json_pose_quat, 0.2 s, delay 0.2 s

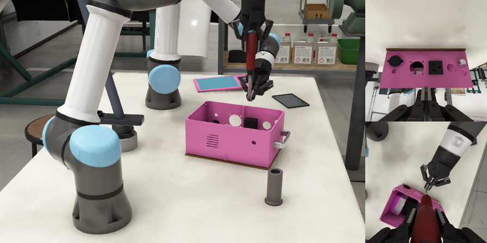R 414 155 319, 0 1 -100, 98 21 0, 37. L 420 179 137, -23 -86 -45, 97 -26 0, 1. Camera 427 -1422 690, -14 91 -38, 99 15 -2
{"right": {"position": [0.414, 0.155, 0.319], "rotation": [0.003, -0.628, -0.778, -0.001], "gripper": 0.037}, "left": {"position": [0.420, 0.179, 0.137], "rotation": [0.320, 0.676, 0.518, -0.414], "gripper": 0.001}}

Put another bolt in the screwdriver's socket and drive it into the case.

{"right": {"rotation": [0.003, -0.572, -0.820, -0.001], "gripper": 0.027}, "left": {"position": [0.420, 0.178, 0.137], "gripper": 0.000}}
